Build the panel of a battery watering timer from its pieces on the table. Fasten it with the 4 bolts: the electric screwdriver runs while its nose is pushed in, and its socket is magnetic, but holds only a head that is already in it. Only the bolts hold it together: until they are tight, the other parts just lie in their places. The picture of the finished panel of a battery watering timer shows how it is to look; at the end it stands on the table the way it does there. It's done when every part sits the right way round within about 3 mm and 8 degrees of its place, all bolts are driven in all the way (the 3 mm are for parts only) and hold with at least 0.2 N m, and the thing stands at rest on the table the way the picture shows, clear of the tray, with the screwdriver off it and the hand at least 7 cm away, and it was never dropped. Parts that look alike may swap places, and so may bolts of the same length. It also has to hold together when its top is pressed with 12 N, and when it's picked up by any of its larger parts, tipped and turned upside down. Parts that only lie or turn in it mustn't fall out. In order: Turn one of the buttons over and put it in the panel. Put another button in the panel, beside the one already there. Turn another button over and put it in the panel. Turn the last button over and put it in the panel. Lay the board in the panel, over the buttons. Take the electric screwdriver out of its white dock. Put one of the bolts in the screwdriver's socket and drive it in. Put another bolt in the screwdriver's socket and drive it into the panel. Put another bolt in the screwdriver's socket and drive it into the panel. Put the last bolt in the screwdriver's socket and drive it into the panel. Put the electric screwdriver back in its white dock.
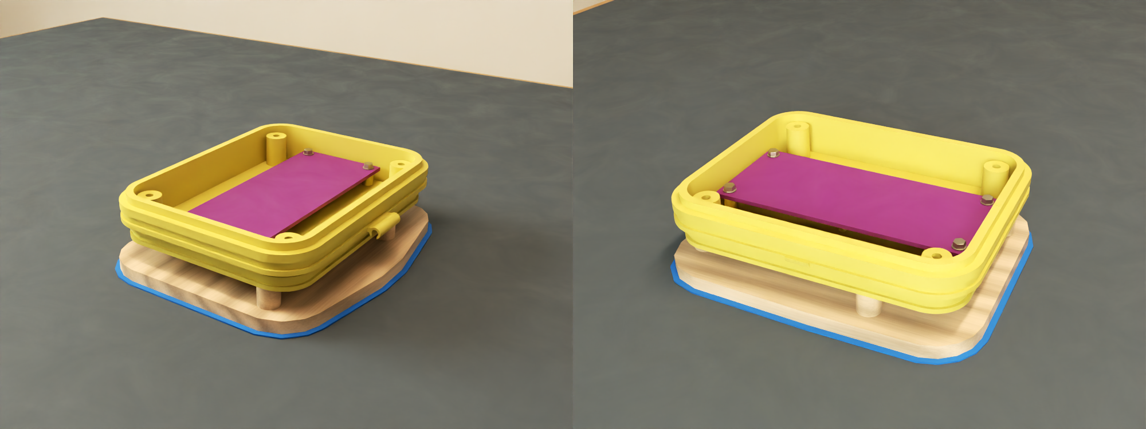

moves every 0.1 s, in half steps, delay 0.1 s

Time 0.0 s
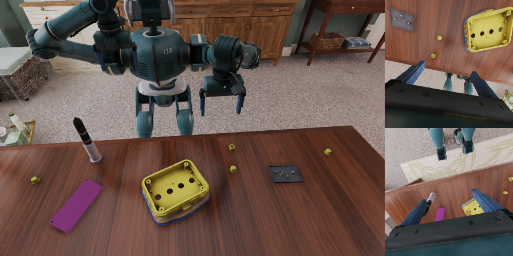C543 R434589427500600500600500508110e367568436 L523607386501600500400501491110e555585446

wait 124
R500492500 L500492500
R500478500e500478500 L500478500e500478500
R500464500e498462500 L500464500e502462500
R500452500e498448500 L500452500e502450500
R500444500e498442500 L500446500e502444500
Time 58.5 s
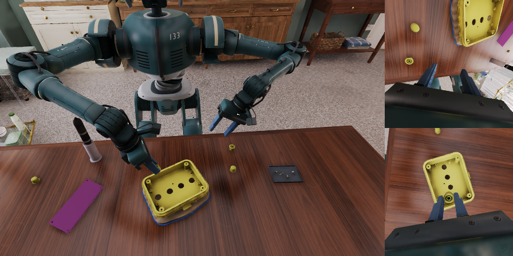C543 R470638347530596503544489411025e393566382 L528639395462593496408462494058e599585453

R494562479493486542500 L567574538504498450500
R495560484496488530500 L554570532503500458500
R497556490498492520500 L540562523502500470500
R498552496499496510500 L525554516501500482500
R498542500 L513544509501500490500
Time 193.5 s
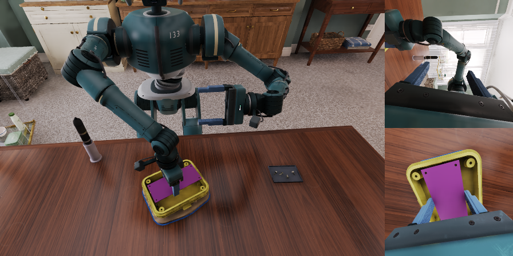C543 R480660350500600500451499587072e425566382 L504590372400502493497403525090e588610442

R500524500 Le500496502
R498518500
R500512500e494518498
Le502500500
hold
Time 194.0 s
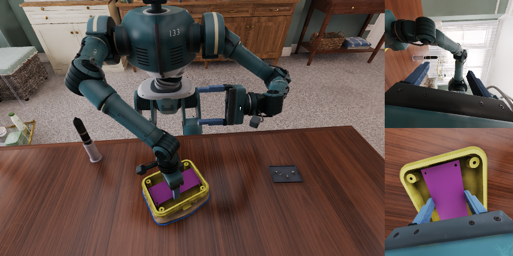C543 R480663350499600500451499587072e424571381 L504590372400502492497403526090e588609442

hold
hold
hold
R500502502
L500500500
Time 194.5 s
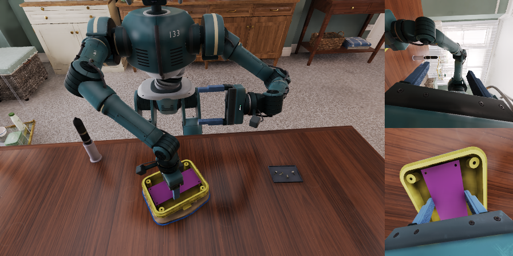C543 R480664350499600500451499587072e423572381 L504590372400502493497403526090e588610442

hold
R500500500
R500502500
R500504500
R500506500
R500506500
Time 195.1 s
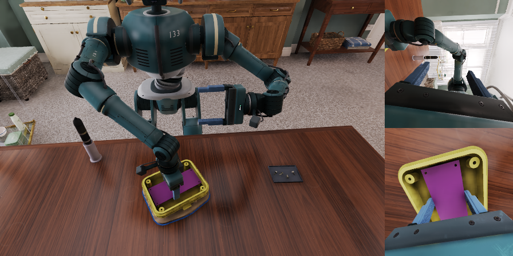C543 R480664350499600500451500587072e423572381 L504590372400502493497403525090e588610442

R500500500
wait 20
R500502498
R500504500
R500504502
hold
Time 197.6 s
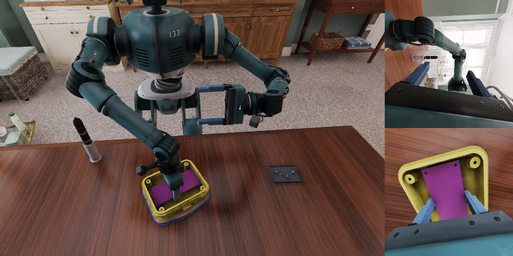C543 R480664350499600500451500587072e423572381 L504590372400502493497403526090e588610442

R498504500500500500500
hold
R502498500
hold
R498498502
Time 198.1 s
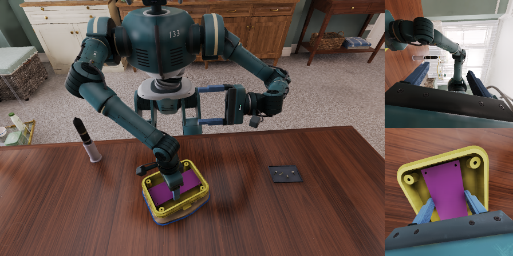C543 R480665350499600500451500587072e423573381 L504590372400502493497403525090e588610442

R496498500
R500500498
hold
R500500502
hold
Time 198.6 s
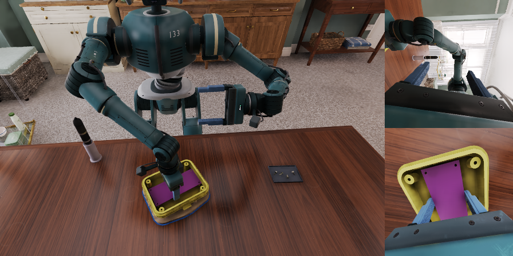C543 R480665350499600500451500587072e423572381 L504590372400502493497403525090e588610442

R498500498
R500500498
R500500500
R500500502
hold
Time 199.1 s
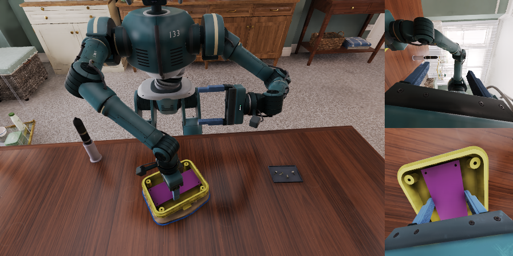C543 R480665350499600500451500587072e423572381 L504590372400502493497403525090e588610442

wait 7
R500502500
R502504500
hold
R500502500
hold
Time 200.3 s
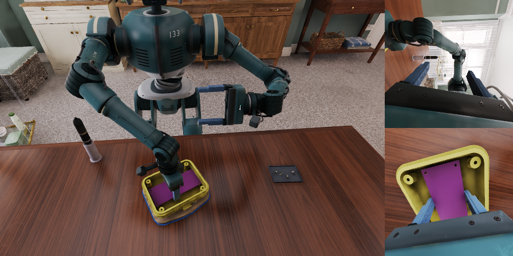C543 R480665350500600500451500587072e423573381 L504590372400502493497403526090e588610442

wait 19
R500500500500500500514
R500500500500500500509
R500500500
hold
R500496500
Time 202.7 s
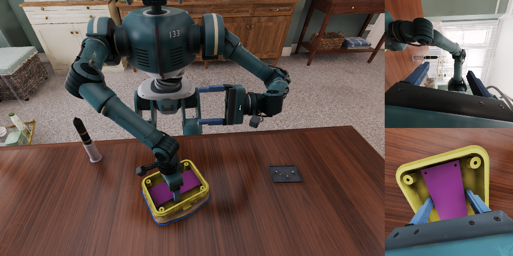C543 R480665350500600500451500587081e423573381 L504590372400502493497403525090e588610442

R500488500
R500476500
R500460500
R500448500
R502446500
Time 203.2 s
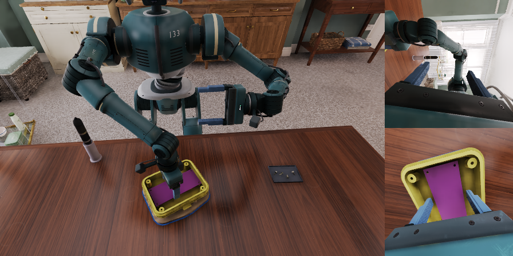C543 R480659350500600500451500587081e421568381 L504590372400502493497403525090e588610442

R500452500
R500466500
R500480500
R502490500
hold
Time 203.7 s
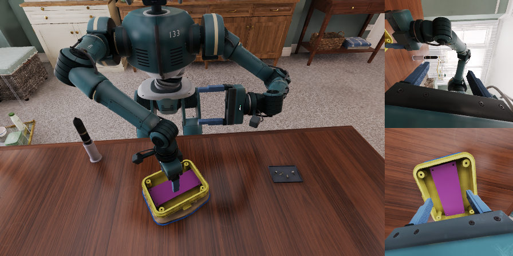C543 R480650350500600500451500587081e420563381 L504590372400502493497403525090e588610442

hold
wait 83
R498500500500500500481 L500500500500500500485
R494494503500498500500 L506504500500500496500
R485486509500494500500 L514512501501500492500
R468472517500486500500 L530524502501500484500
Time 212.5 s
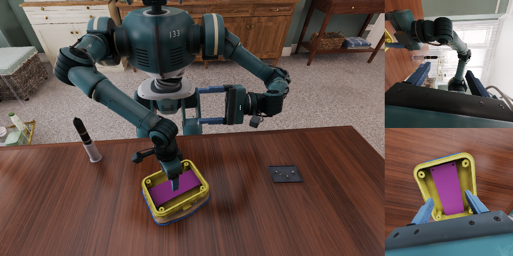C543 R479649350500600500450500587067e418561381 L505590372400503492495403525076e589609443

R450458524500478500500 L546536502502500476500
R435446531500472500500 L558544501503500468500
R427440536502468500500 L564552501503500464500
R424440540502468500500 L568554502503500462500
R422442542502468500500 L568554500503500462500
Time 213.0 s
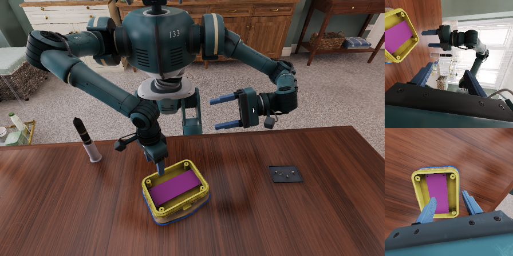C543 R464636358500600500432500573062e399549385 L519601372404528493471407523075e594601447

R420446542500468500500 L568554500503500462500
R418448541500466500500 L570554502503500460500
R418452543502466502500 L572554504503500460500
R418456543502468502500e416480551 L572552502503500462500
R416458543502468502500 L572552500503500462500
